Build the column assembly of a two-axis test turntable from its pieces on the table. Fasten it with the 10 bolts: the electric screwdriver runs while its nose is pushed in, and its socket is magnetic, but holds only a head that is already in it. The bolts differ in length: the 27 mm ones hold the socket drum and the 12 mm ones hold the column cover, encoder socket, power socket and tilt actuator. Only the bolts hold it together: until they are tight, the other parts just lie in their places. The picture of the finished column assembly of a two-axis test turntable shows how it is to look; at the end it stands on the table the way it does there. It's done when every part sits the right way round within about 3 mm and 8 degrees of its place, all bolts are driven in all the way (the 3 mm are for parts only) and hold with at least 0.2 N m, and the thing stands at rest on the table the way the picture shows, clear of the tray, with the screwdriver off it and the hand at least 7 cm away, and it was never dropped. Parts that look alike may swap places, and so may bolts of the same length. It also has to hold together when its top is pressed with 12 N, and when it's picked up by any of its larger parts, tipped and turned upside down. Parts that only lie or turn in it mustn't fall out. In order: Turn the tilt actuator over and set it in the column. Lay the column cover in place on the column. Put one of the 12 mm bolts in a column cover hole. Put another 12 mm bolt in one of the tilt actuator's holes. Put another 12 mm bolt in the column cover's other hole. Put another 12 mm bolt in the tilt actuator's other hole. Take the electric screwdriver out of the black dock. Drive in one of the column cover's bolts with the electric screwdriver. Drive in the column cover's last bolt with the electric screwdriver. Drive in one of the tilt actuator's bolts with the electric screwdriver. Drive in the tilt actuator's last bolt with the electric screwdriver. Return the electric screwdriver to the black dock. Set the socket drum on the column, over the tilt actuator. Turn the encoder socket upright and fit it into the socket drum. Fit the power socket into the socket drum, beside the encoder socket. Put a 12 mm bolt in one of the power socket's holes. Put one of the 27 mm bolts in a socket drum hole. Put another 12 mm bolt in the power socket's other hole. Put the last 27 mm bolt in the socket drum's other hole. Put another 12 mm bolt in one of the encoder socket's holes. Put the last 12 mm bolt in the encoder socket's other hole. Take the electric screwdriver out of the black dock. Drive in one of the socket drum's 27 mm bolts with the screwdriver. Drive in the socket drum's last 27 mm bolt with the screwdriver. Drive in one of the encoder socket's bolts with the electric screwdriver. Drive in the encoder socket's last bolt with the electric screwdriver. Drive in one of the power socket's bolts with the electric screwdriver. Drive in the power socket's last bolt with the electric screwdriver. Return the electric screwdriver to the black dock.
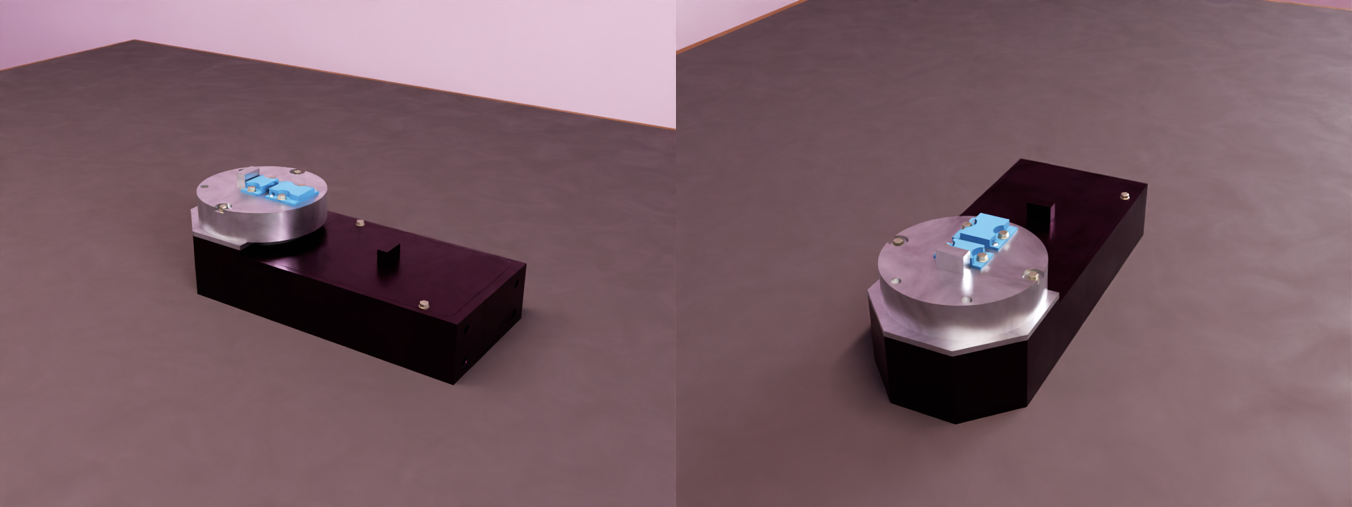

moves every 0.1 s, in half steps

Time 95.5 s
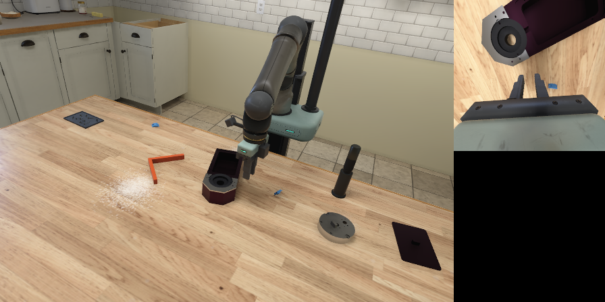C532 R529629429500600501556499583022e555537509

B501562500
B501563499
B500562499
B500559499
B500554500
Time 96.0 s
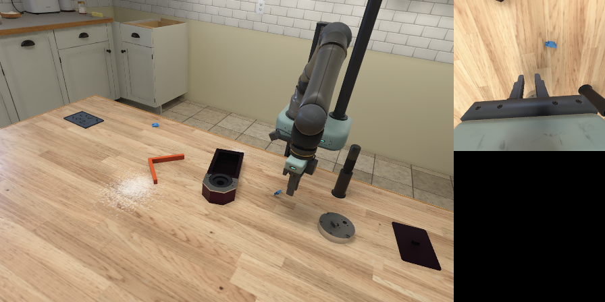C532 R560629413500600501556499583022e586537492

B500547500
B500537500
B500527499
B500516499
hold
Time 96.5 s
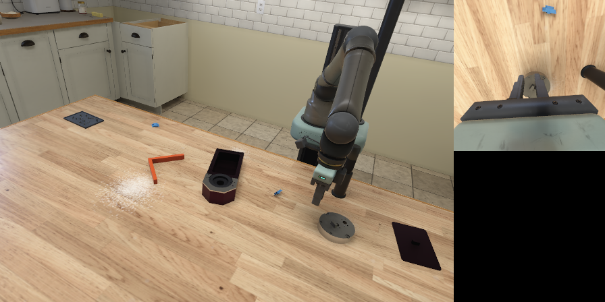C532 R574629406500600501557499582022e603537484

hold
hold
hold
hold
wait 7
R504500499
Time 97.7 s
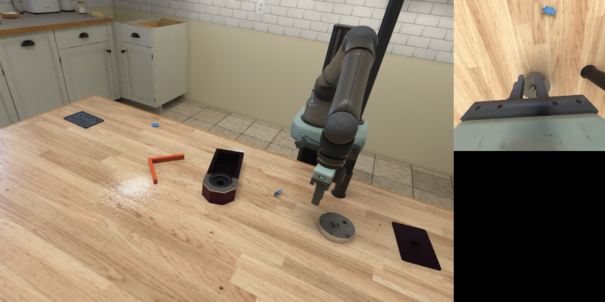C532 R573629406500600501557499582022e602537484

R510500497500498500500
R525502494500496500500
R545506490500496500500
R565508488500494500500
R581508486500490500500
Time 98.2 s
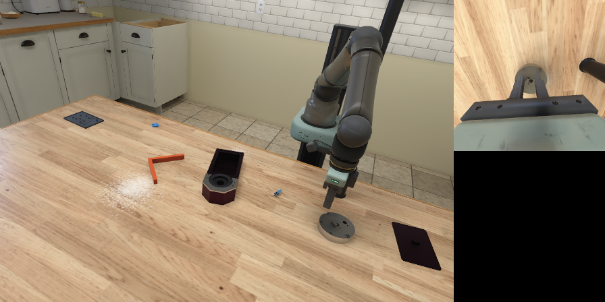C532 R583631404500600501553499584022e607537483

R590506485500488500500
R590506482500490500500
R589504480500490500500
R589504480500490500500
R589504480500488500500
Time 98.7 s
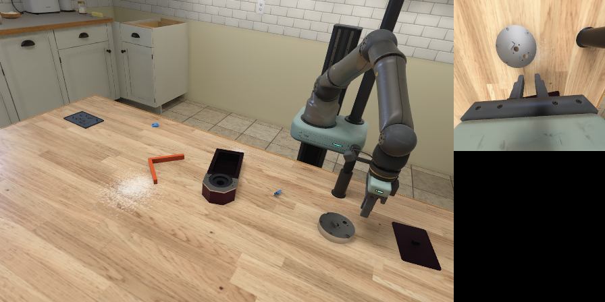C532 R609632399500600501544499590022e618538481

R592508481500488500500
R592510483498490501500
R590514482497490500500
R582516483499490498500
R565516488500492500500
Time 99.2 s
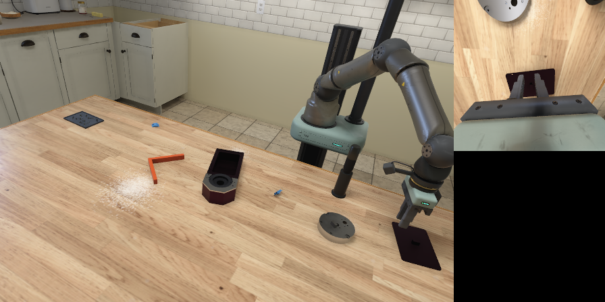C532 R633635394500600500535500594022e629543478

R546514492500494500500
R528510495
R513508498
hold
hold
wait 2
